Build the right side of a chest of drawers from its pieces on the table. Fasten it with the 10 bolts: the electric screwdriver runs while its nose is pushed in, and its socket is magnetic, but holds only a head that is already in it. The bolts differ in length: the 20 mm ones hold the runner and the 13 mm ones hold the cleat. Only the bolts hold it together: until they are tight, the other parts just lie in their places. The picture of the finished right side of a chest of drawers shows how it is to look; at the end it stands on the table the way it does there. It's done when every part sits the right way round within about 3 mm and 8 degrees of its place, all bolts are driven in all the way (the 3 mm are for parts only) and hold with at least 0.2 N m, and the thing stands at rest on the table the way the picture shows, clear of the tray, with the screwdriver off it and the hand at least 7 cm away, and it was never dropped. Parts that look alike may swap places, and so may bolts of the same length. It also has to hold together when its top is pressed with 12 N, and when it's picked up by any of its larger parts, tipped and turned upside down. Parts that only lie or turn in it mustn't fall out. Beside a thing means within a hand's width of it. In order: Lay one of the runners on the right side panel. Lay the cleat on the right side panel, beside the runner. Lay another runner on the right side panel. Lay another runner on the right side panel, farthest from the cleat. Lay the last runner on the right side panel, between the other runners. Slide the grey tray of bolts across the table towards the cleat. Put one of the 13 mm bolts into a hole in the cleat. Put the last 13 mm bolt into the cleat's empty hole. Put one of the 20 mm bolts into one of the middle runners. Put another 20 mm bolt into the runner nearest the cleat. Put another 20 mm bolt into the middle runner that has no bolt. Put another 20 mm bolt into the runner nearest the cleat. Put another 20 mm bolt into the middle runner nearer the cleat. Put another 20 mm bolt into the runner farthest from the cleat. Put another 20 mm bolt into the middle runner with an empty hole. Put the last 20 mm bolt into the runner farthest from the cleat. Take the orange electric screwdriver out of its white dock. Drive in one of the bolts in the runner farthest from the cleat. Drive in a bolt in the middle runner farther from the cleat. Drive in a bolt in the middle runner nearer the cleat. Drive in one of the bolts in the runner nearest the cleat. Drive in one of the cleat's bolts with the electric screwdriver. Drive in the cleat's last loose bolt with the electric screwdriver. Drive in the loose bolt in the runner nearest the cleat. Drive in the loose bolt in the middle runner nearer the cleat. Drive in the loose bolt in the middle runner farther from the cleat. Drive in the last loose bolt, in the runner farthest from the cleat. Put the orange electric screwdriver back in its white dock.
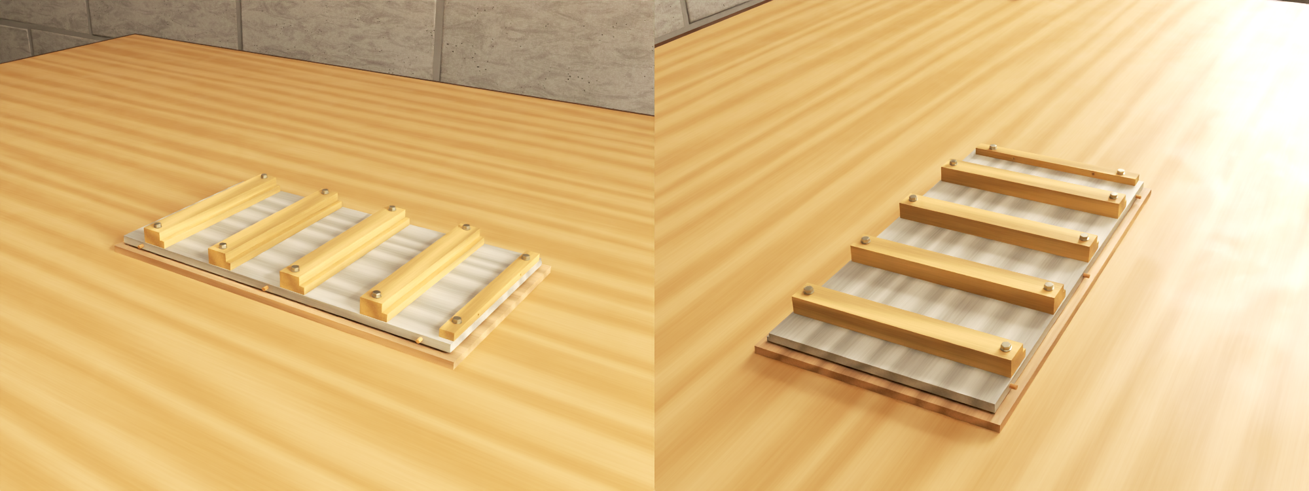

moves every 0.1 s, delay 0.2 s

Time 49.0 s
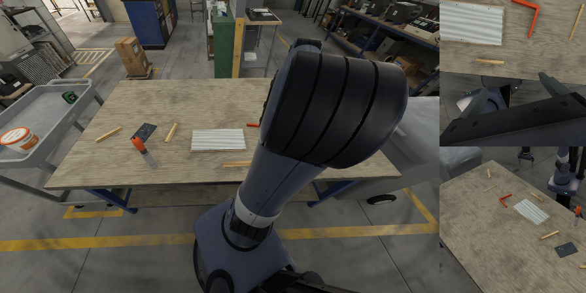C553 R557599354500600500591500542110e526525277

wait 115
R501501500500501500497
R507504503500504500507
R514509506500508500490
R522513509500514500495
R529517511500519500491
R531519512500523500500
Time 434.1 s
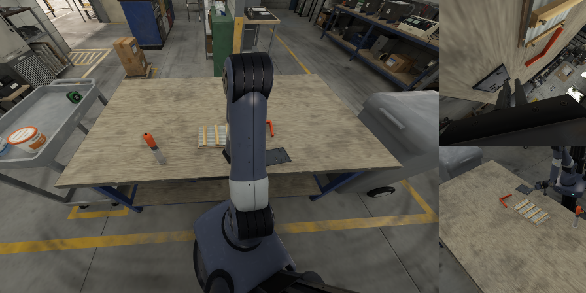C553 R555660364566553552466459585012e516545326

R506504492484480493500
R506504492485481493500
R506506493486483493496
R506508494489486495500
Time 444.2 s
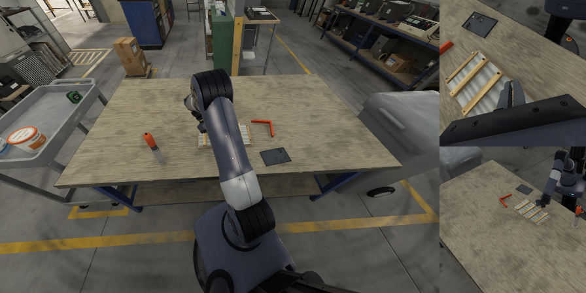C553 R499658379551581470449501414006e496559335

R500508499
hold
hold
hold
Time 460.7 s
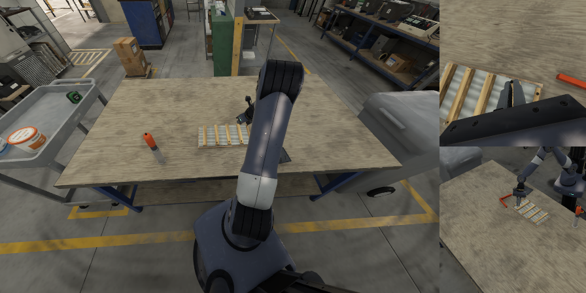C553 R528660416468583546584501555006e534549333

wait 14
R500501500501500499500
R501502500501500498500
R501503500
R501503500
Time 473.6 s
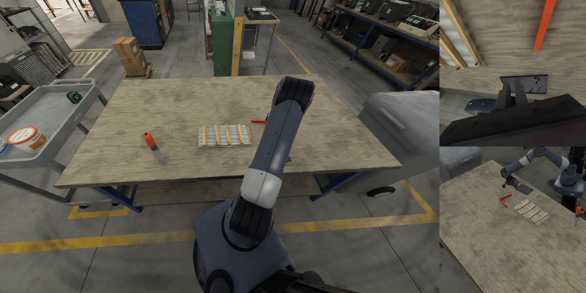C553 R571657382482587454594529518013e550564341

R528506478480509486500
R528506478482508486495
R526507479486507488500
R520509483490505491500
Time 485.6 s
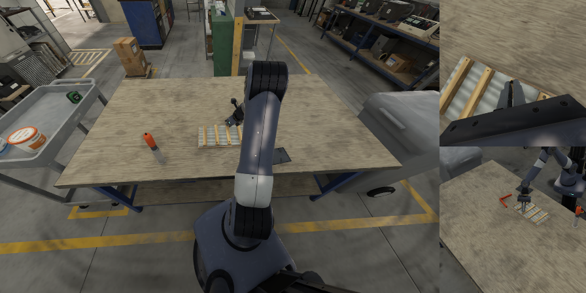C553 R511663416463583542573498569006e527551335

hold
hold
hold
hold
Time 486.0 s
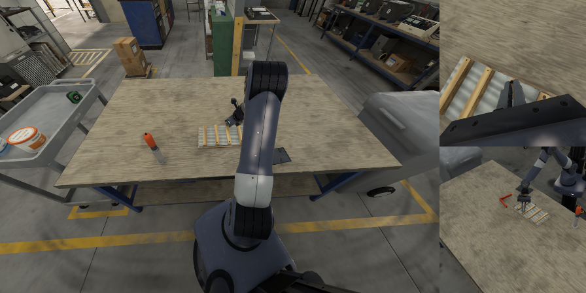C553 R511663416463583542573498569006e527551335

hold
hold
hold
hold
hold
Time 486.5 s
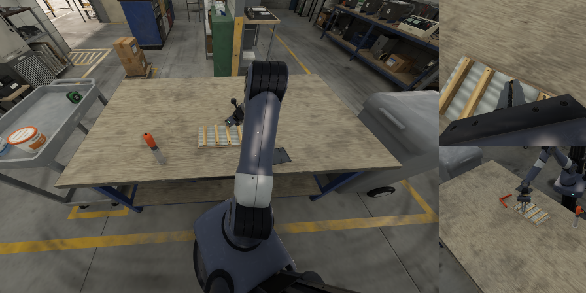C553 R511663416463583542573498569006e527551335

hold
hold
hold
hold
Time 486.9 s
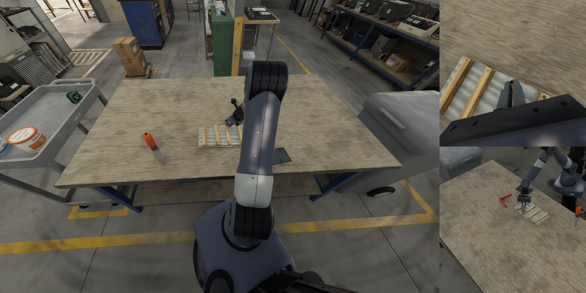C553 R511663416463583542573498569006e527551335

hold
hold
hold
hold
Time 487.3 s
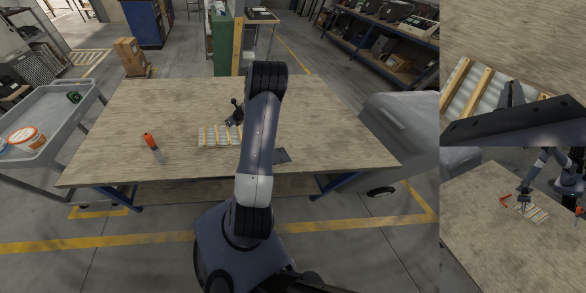C553 R511663416463583542573498569006e527551335

hold
hold
hold
hold
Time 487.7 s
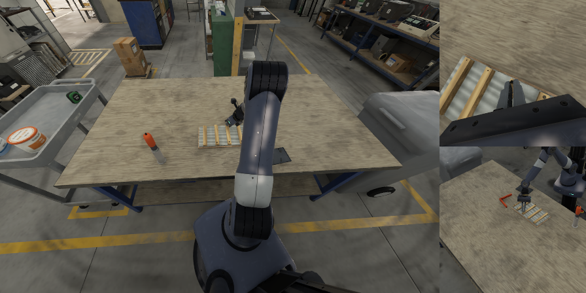C553 R511663416463583542573498569006e527551335

hold
hold
hold
hold
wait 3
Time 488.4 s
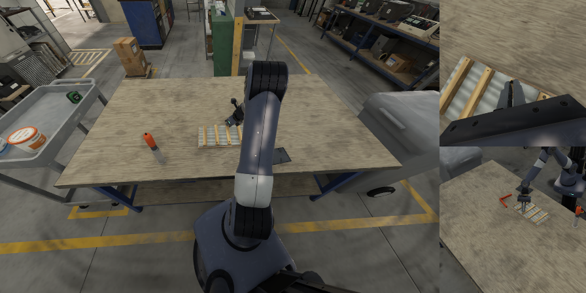C553 R511663416463583542573498569006e527551335

hold
hold
hold
hold
hold
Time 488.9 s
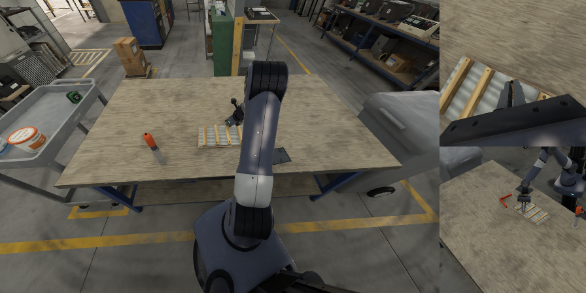C553 R511663416463583542573498569006e527551335

hold
hold
hold
hold
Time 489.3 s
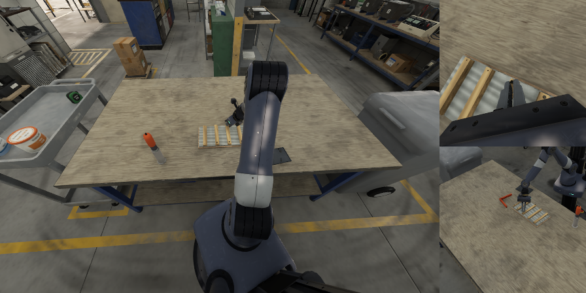C553 R511663416463583542573498569006e527551335

hold
hold
hold
hold
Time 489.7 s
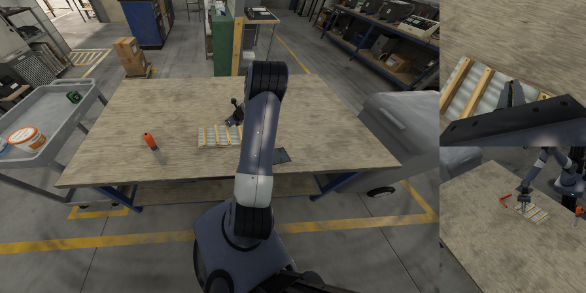C553 R511663416463583542573498569006e527551335

hold
hold
hold
hold
hold
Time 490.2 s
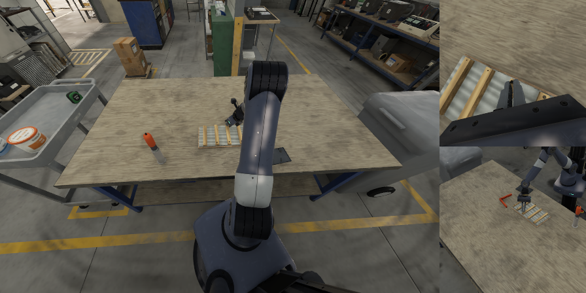C553 R511663416463583542573498569006e527551335

hold
hold
hold
hold
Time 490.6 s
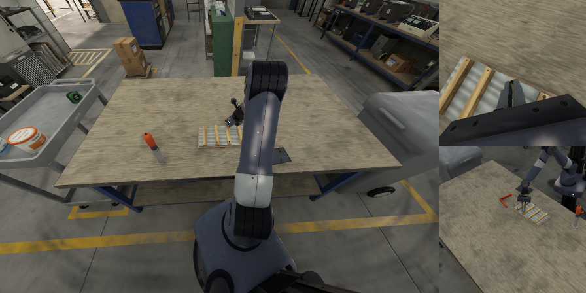C553 R511663416463583542573498569006e527551335

hold
hold
hold
hold
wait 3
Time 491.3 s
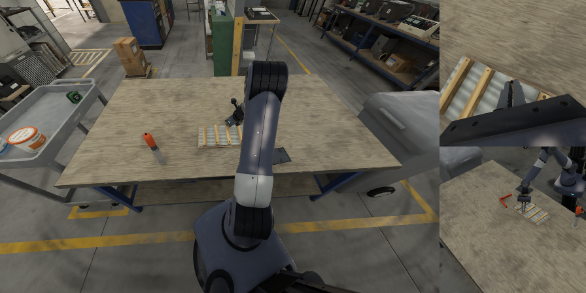C553 R511663416463583542573498569006e527551335

R500500500
R500501500
hold
R501500499
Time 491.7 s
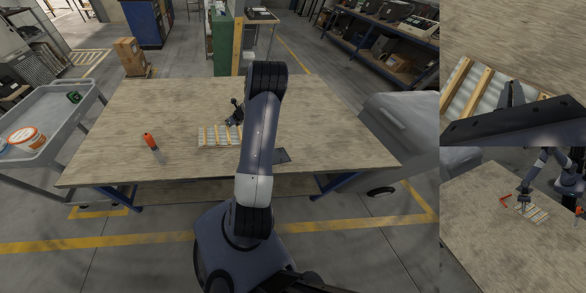C553 R511663416463583542573498569006e527551335

R501501499
hold
hold
hold
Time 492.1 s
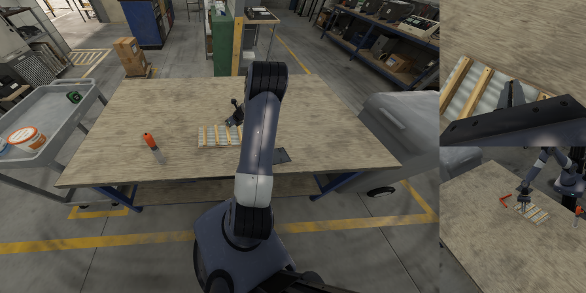C553 R511664416463583542573498569006e527551336

hold
hold
hold
hold
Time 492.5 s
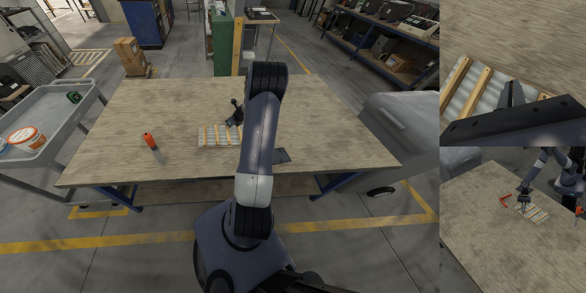C553 R511664416463583542573498569006e527551336

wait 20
R500500499
R499501499
hold
R500500499500500500514
R500499499500500500508
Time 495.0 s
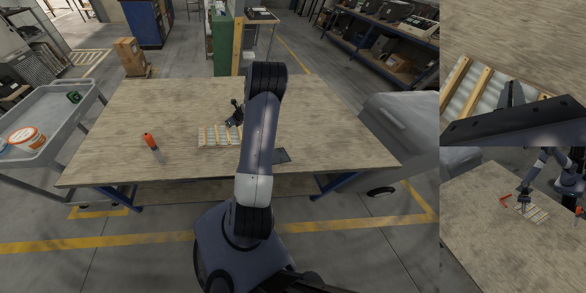C553 R511664416463583542573498569006e527551336

hold
hold
hold
hold
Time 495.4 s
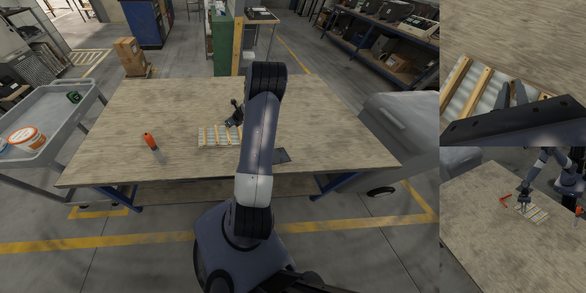C553 R511664415463583542573498569014e527551336

R501498500
R501495499
R501492499
R500486498
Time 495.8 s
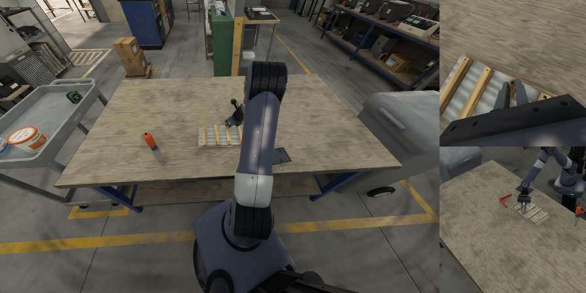C553 R511664416463583542573498569014e527551336

R502481496500501501500
R509484489497508505500
R516489483494515509500
R518493480492519512500
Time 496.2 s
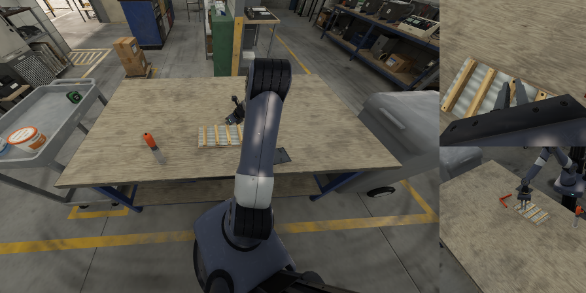C553 R512657414463583542574499567014e527548333

R518496479492522513500
R519497479492523514500
R518498480491523515500
R517498481491523515500
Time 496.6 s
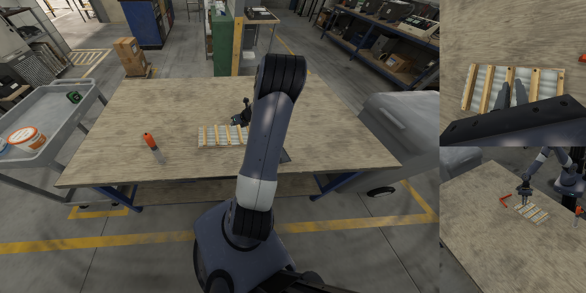C553 R520655406461581544589520541014e530544327

R516498482492523515503
R516498483493522514500
R515498484492523514496
R514499486492523514500
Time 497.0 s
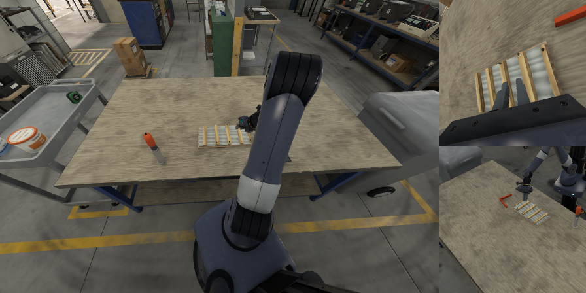C553 R527654398459577549590544505017e535541322

R514499486493523515500
R514499485493522515500
R514499485493523515500
R514499486494523515500
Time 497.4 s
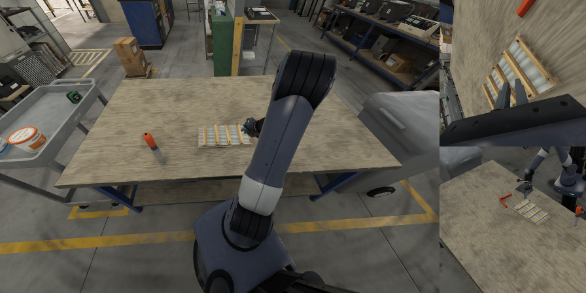C553 R533654392460574554574561471013e538540318

R514499486494522515500
R514500486494523515503
R514501486494524515500
R514501486495523516497
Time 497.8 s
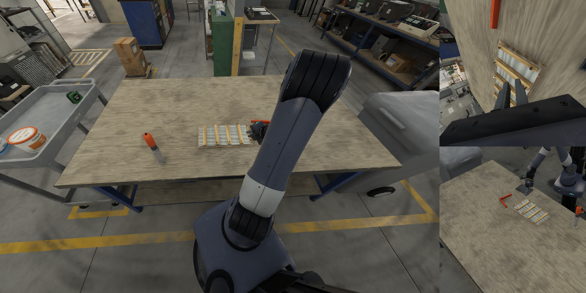C553 R539653385463570561543571444013e541538314

R515500486495523516500
R515500487495523515500
R514501488496523515500
R513501487496523515500
